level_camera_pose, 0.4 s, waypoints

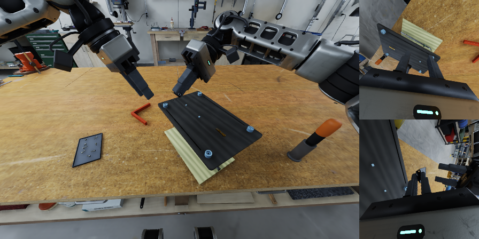R -2 170 314, -62 65 -45, -49 -76 -43, 10. L -94 159 284, 44 90 2, -59 27 76, 44. Base. Head -2 42. Camera 444, 0 67 74, 100 0 0
R500543328438565455451424457010 L476540321544590502441527576044 B500500500 E500500

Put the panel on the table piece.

R495549339460589477479466408000 L455552326532595501422525557011
